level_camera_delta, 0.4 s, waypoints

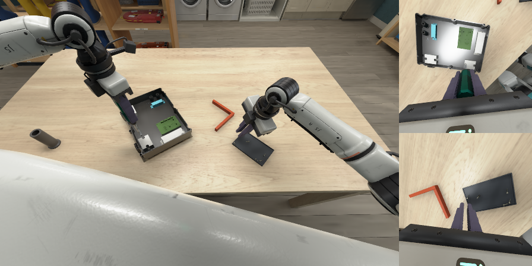R 170 520 338, -16 97 16, 32 21 -92, 11. L -230 386 317, 1 100 0, 75 -1 -66, 29. Base. Camera 569, 0 84 54, 100 0 0

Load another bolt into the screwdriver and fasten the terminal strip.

R526509481478545486500 L500499500500500500471
